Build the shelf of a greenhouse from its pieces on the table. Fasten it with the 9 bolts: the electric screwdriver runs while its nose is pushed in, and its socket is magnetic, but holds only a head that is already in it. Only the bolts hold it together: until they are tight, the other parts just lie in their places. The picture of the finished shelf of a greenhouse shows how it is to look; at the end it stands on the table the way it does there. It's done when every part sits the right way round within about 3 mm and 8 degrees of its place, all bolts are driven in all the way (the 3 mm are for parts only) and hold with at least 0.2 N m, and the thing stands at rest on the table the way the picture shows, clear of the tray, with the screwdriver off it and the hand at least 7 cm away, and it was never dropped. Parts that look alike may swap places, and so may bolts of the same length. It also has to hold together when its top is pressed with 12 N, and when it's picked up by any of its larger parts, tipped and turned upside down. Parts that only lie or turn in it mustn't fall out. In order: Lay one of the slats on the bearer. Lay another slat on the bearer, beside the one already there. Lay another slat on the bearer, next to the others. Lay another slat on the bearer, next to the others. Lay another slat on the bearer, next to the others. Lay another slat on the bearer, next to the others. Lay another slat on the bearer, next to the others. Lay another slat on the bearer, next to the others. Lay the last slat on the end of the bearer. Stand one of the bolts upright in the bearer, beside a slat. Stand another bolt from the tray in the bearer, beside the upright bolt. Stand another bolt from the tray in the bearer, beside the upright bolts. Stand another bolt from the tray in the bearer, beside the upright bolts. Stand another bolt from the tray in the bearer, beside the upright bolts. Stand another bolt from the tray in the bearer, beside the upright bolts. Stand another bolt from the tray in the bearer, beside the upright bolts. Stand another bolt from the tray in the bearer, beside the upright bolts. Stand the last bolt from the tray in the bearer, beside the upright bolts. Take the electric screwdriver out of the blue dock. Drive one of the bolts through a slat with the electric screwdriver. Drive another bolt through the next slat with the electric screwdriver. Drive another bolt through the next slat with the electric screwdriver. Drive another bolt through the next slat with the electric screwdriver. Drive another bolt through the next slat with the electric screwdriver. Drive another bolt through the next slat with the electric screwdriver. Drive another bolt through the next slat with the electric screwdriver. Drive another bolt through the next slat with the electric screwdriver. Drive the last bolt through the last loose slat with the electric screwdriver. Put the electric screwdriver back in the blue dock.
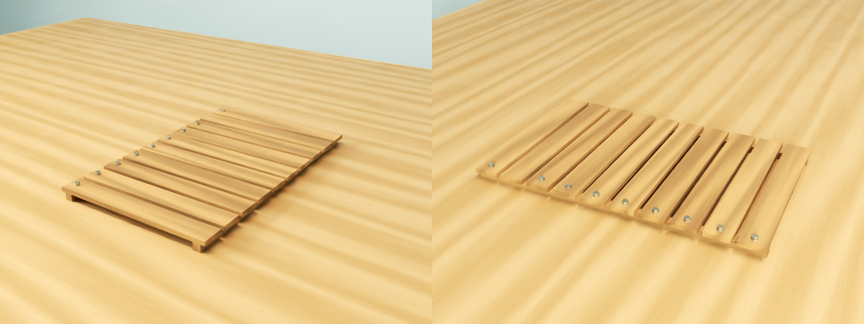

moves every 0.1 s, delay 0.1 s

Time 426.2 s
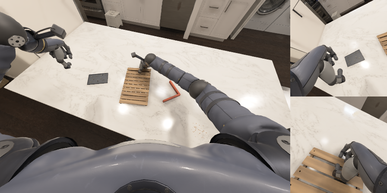C562 R489648386462592493508511599012t518528606i518565608m506545563r490544556l478542551e563597308 L415583336500600500524500403018t517476606i517430608m506456574r490460566l478461559e368570262

Rt500499500i500501500
R500500499t500497501i500503500
Rt500496500i500504500
Rt499497500m500499504r500498504l500498502
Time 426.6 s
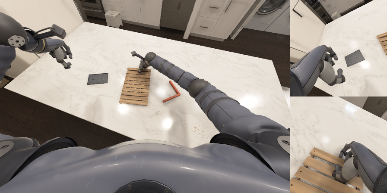C562 R488648387461592491508513599016t518526607i518568608m506545563r490544556l478542551e563596309 L415583336500600500524500403018t517476606i517430608m506456574r490460566l478461559e368570262

Rm500499506r500499503l501497503
Ri499500500m500500506r500498507l500498505
R500500499499500500500m500500506r500499504
R498499499497500500500m500500505r500500504l500500503
